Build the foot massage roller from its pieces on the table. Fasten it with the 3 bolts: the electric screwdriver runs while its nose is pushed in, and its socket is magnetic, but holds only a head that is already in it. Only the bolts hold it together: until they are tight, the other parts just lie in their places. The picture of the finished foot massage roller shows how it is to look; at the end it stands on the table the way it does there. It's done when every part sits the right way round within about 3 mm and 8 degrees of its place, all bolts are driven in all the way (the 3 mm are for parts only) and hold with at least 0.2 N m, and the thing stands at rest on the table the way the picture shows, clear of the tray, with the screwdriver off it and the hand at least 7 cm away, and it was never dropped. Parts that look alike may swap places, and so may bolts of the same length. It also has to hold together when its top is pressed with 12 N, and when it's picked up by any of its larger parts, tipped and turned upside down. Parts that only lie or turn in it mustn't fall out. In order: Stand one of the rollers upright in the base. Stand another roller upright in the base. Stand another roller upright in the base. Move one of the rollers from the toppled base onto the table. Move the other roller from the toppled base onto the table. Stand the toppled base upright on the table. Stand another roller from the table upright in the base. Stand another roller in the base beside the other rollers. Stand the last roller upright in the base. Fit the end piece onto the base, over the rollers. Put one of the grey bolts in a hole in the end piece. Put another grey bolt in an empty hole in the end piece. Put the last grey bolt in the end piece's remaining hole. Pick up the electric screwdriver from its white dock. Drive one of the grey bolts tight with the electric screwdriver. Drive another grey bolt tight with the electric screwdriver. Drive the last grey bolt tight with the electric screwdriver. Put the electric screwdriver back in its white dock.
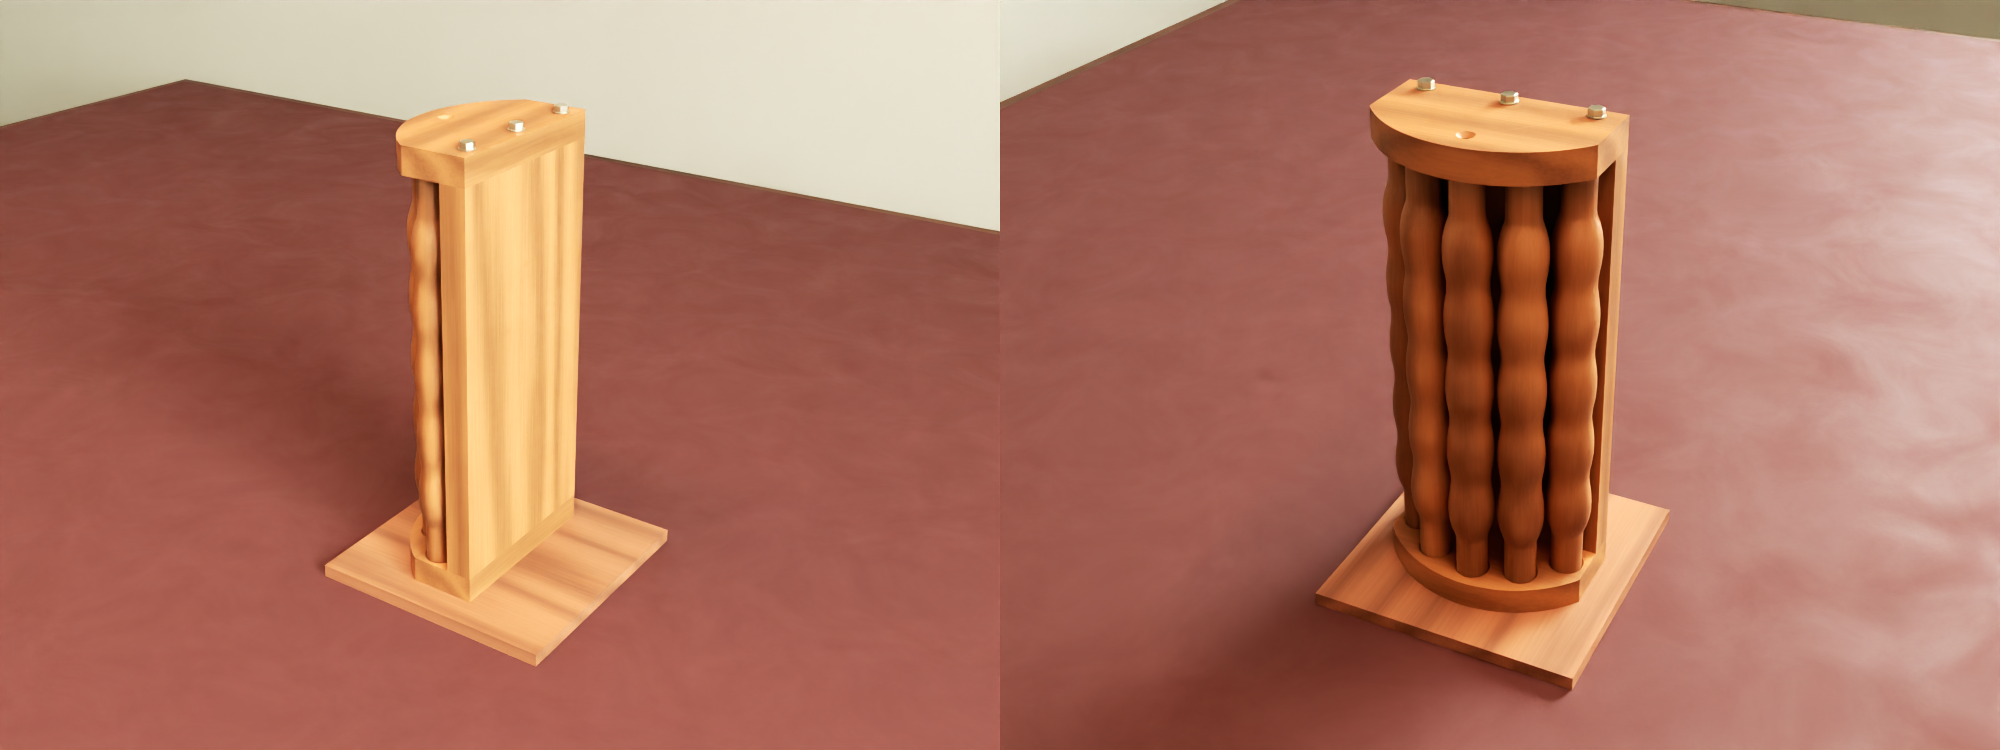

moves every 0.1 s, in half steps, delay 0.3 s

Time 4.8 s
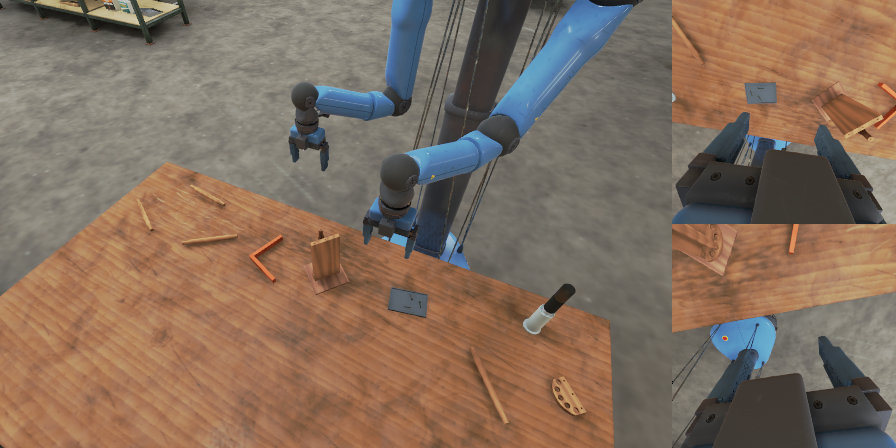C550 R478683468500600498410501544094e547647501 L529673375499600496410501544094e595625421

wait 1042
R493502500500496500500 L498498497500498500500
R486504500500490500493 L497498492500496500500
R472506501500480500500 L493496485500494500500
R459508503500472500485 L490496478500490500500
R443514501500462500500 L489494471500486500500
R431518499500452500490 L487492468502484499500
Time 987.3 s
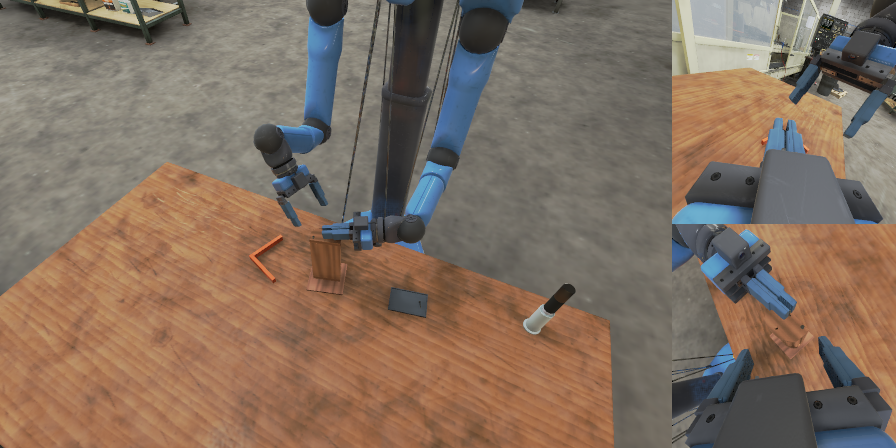C550 R481681411545580460432501426094e482672499 L489683397401511508507489599006e582675463

L500506500
hold
L500500500
L500500500
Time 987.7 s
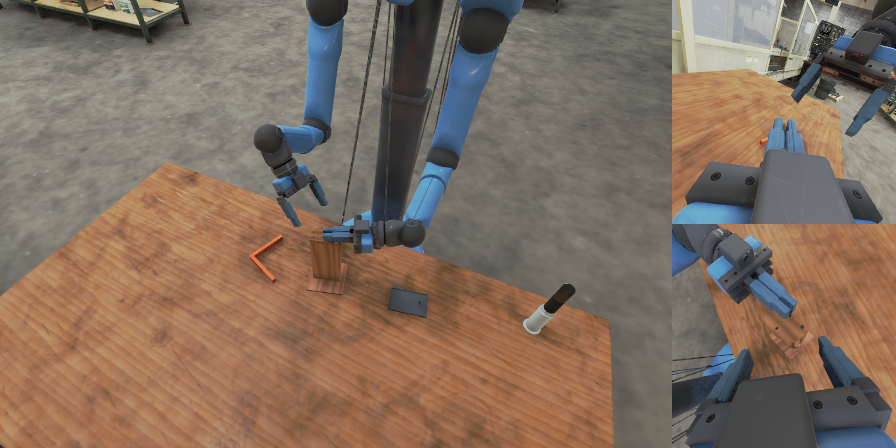C550 R481682411545580460432501426094e482672499 L489684397401509508507487599006e582675462

hold
hold
hold
hold
L500500500
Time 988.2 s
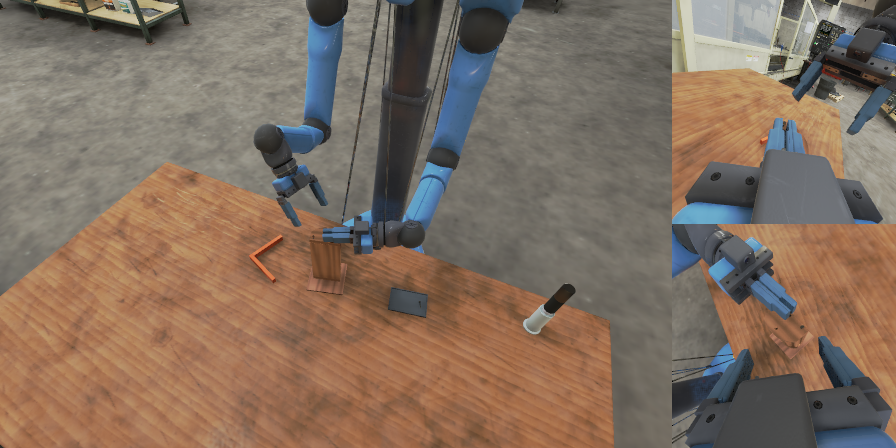C550 R481682411545580460432501426094e482672499 L489685397401509509507487599006e582675462

L500502500
L500504500
L502506499
L500508500
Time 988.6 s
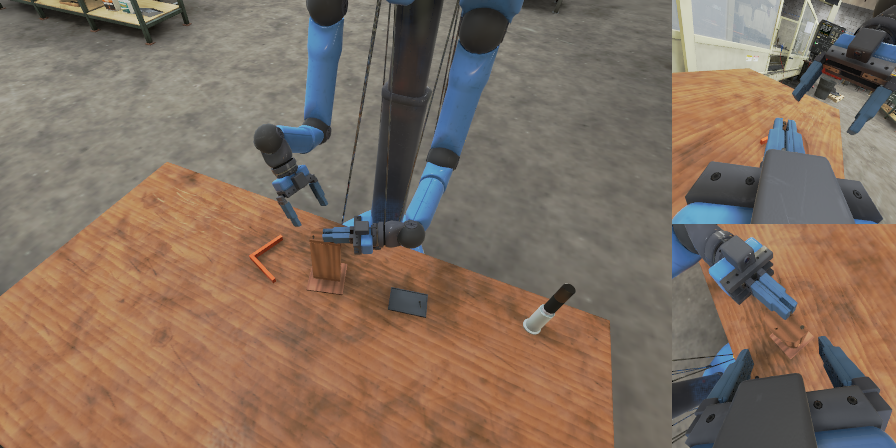C550 R481682411545580460432501426094e482672499 L489685397401509509507487599006e582675462

L500506500
hold
hold
hold
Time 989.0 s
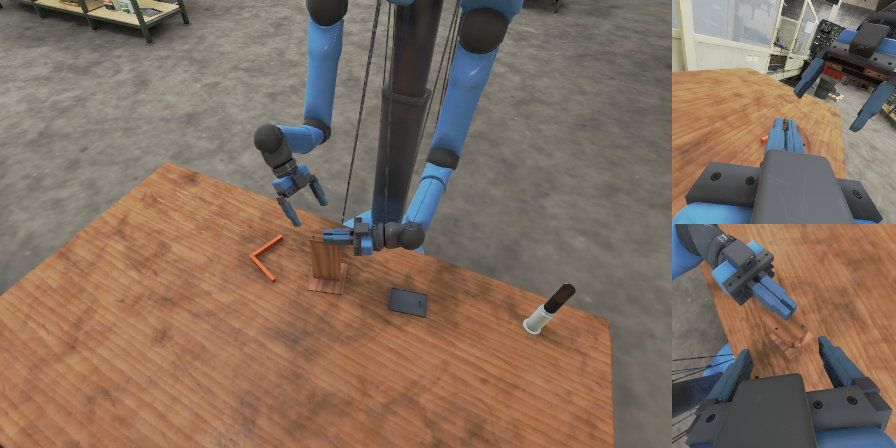C550 R481682411545580460432501426094e482672499 L489687396401509509507487599006e582675462

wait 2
L501500502500500500506
hold
L498500501500500500514
L498500501500500500504
L500498500500500500507
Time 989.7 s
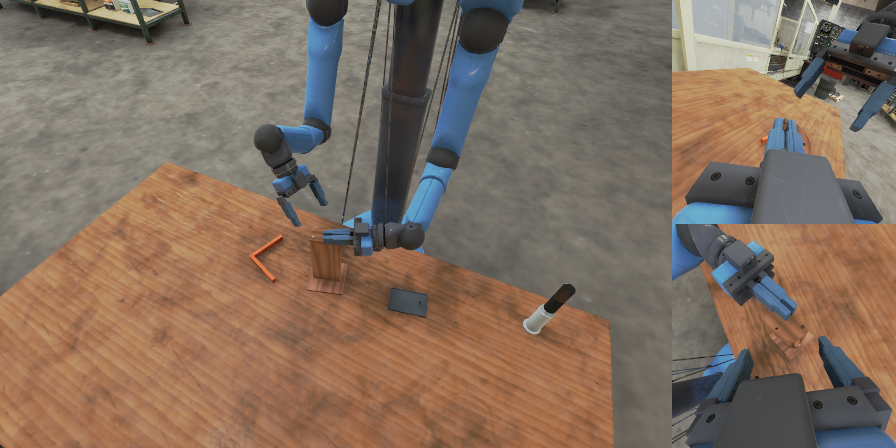C550 R481682411545580460432501426094e482672499 L489687396401509509507488599006e582675462

hold
hold
hold
hold
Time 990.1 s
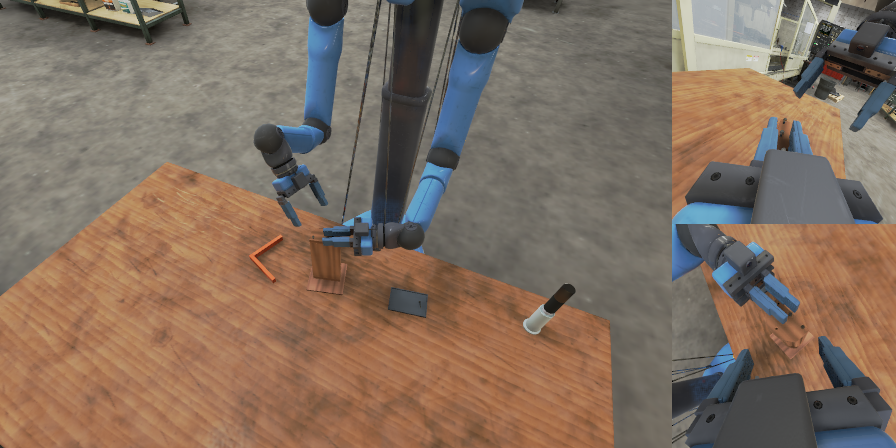C550 R481682411545580460432501426094e482672499 L489686397401509508507488599011e582675462

L506490501
L510480501
L512476500
L512478500
